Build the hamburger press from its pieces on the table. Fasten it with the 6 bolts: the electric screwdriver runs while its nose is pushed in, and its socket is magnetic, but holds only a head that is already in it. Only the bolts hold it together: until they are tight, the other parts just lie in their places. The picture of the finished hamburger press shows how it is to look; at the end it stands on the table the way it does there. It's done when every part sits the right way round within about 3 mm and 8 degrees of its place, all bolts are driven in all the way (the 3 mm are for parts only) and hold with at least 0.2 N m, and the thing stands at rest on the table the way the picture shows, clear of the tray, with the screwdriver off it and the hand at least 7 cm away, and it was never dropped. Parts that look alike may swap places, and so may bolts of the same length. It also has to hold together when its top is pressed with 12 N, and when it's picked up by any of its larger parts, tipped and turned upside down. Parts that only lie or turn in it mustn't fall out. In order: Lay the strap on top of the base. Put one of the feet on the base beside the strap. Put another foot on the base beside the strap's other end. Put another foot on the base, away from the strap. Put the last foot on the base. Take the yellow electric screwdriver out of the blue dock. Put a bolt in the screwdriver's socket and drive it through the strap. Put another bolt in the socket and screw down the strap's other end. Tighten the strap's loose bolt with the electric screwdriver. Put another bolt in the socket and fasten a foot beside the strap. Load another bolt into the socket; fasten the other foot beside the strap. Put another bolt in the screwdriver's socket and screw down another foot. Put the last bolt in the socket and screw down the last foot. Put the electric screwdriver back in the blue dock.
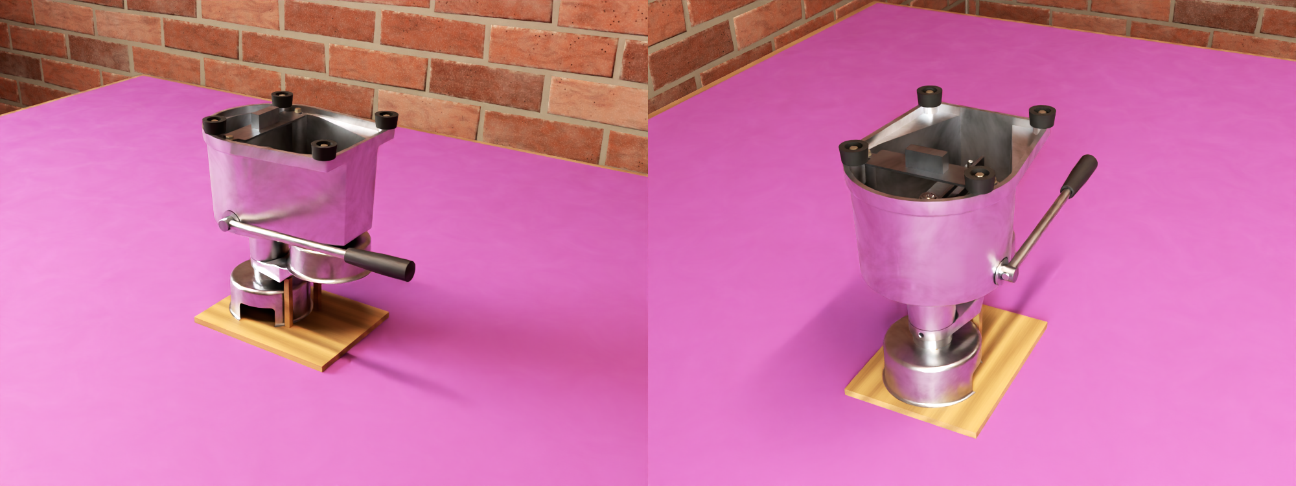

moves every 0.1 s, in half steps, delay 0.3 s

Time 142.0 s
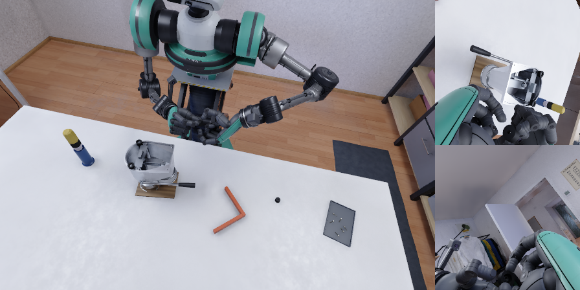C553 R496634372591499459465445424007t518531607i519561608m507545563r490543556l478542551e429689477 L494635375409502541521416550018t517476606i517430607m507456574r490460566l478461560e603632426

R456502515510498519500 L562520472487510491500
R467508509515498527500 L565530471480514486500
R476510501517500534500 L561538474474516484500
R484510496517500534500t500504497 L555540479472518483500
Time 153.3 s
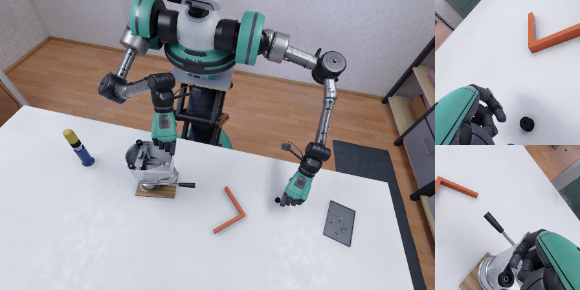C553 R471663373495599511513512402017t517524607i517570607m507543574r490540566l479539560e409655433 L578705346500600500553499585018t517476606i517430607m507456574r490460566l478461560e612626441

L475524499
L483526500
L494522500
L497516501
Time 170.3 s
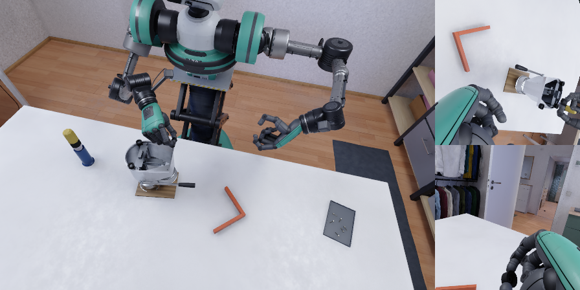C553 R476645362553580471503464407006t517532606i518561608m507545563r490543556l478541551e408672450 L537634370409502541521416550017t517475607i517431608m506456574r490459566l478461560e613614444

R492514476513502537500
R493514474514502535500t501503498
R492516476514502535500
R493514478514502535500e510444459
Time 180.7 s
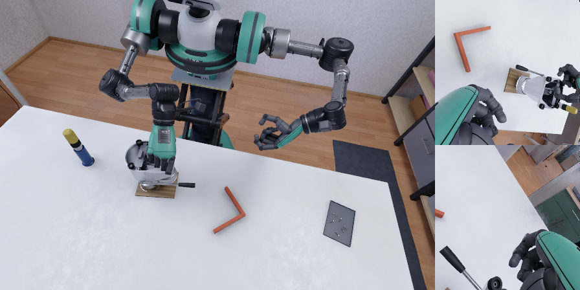C553 R472656349485599497513499401018t517524606i517570608m506544574r490541566l478539559e417644425 L539634370409502542521416550017t517475607i517431608m506456574r490459566l479461560e615614444

B500550500
B500554499
B500555499
B500555500
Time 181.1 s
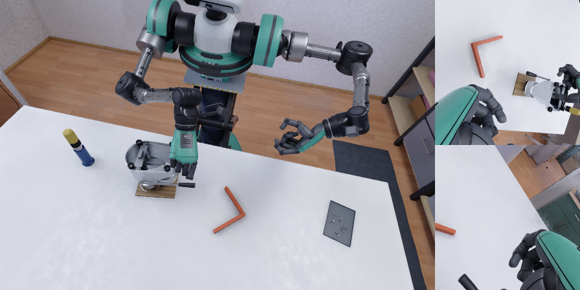C553 R489656345484599497513500401018t517524606i517570608m506544574r490541566l478539559e432644421 L556634366409502542521416550017t517475607i517431608m506456574r490459566l479461560e630614440

B500554500
B500550500
B500544500
B500537500
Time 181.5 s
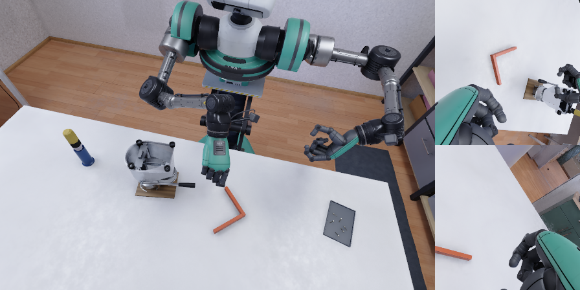C553 R508656341484599498513500401018t517524606i517570608m506544574r490541566l478539559e454644416 L576634361409502542521416549017t517475607i517431608m506456574r490459566l479461560e652614435

B500529500
B500519500
B500509500
hold
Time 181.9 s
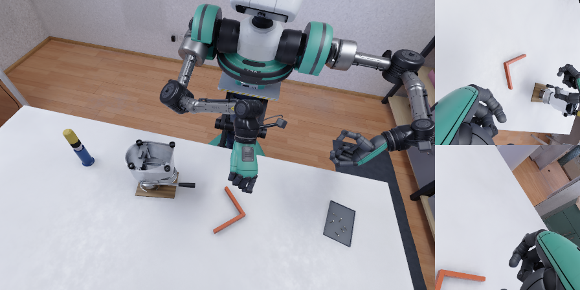C553 R529656336484599498513500401018t517524606i517570608m506544574r490541566l478539559e472644412 L596634357409502542521416549017t517475607i517431608m506456574r490459566l479461560e670614431

hold
hold
hold
hold
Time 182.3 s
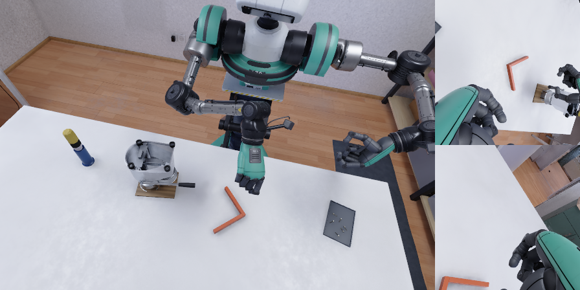C553 R532656336484599498513500401018t517524606i517570608m506544574r490541566l478539559e477644411 L599634356409502542521416549017t517475607i517431608m506456574r490459566l479461560e675614430

hold
hold
hold
hold
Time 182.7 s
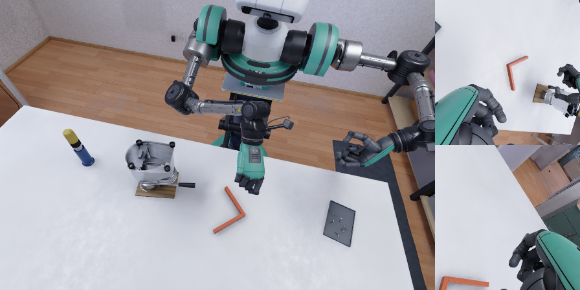C553 R532656335484599498513500401018t517524606i517570608m506544574r490541566l478539559e477644411 L599634356409502542521416549017t517475607i517431608m506456574r490459566l479461560e675614430

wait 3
R497500501 L500500500499500497500
R490498505e486496503 L504506500496500494500
R477498508500502500500 L510514497494500487500t500499499i500501499
R456496513499504497500 L517524494491500479500t501495498i501505498m500500499r500500499l500499499
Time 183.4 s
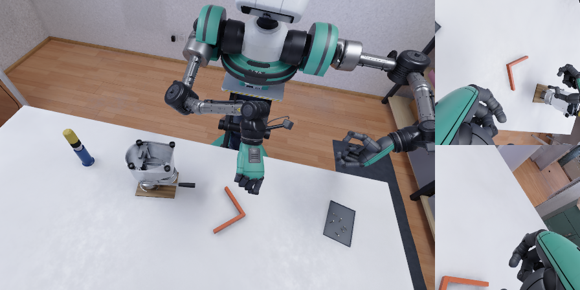C553 R531656336484599498513500401018t517524606i517570608m506544574r490541566l478539559e477644411 L599634356409502542521416549017t517475607i517431608m506456574r490459566l479461560e675614430

R437494519499506497500 L521530489487500472500t501490497i501509496m500500497r500500497l501499498
R416492523499508497500e437506531 L524532488485500466500t501487496i502512495l501500497
R406494528499508497500 L525534486485500466500t501490497i502509497m500500497r500500497l501500497
R399498528499510497500 L525536484485500466500t501491497i501508498m500500497r500500497
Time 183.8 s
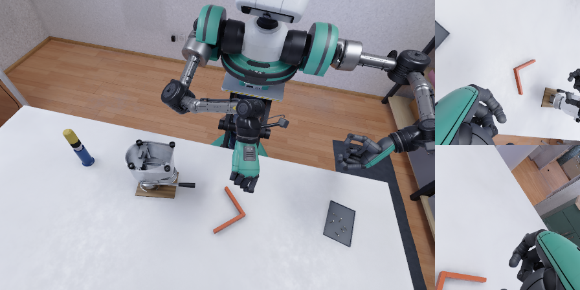C553 R527656337485599497512499401018t517524606i517570608m506544574r490541566l478539559e473644413 L601638355410511541514416553015t517474606i517432607m506456574r490459566l479461559e675614430

R399500529501510498500 L524536481483500466500t499509504i498492505m500500502r500500502l500500502
R400498532501508498500 L524538483483500466500t499511504m500500502r500500502
R398494536499508497500 L523538485485500466500t500508504i499493504m500499503
R398494536499510497500 L522536487485500466500t500502501m500500502r500500502l500500502
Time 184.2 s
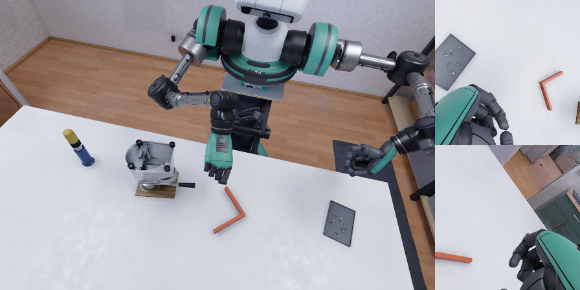C553 R508654342487599496506497400018t517524606i517570608m506544574r490541566l478539559e459647421 L606646352415537539494421562000t518460602i520445603m506457570r490459562l479461556e675615429

R399496534499510497500 L522534487485500466500i500501500m500500502
R400496532499508497500 L522536487485500466500
R400496530499508497500e451484567 L522538487485500466500t500499500m500500501
R400496530501510498500 L522536487483500466500t501495498i501505497m500500499r500500499l500500499
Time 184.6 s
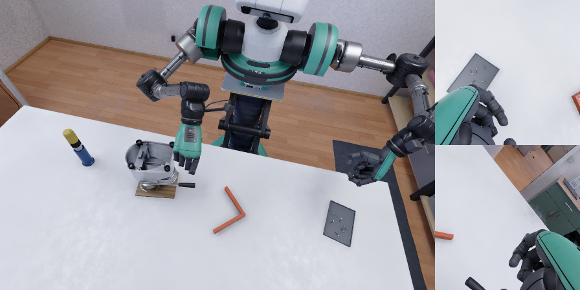C553 R490654349488599496500496400018t517524606i517570608m506544574r490541566l478539559e446648434 L611654349426557535479431569009t518469606i518436608m506456572r490459564l479461558e675617429

R401498528501510498500 L524534488483500466500t501489496i502511495m500500497r500500497l500500497
R399496529499510497500 L525536490484500468500t502485492i503515492
R398494531499508497500 L523538490484500468500t501488494i502510495m500500497r500500497l501500497
R397494533499508497500 L522538487485500466500t499508504i498492505m500500502r500500502l500500502
